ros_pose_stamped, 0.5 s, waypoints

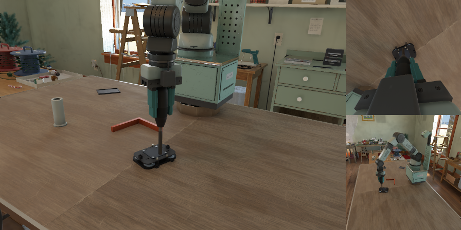R 477 115 166, 0 -1 -100, 87 -50 0, 35. Camera 1023 478 414, -80 -48 -37, -52 85 3
pose: {position: {x: 0.4769, y: 0.1150, z: 0.1657}, orientation: {x: 0.865, y: 0.502, z: -0.003, w: 0.002}}
gripper: {position: 0.0354}

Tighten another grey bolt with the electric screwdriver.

pose: {position: {x: 0.4845, y: 0.1107, z: 0.1622}, orientation: {x: 0.865, y: 0.502, z: -0.003, w: 0.002}}
gripper: {position: 0.0257}
